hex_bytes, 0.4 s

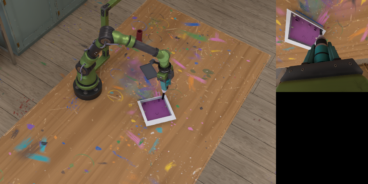R 248 1492 1132, 18 98 -11, 53 0 85, 39. Camera 1657, 5 81 59, 100 -6 0

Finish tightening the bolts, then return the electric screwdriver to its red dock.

7F381076E800800800B0A
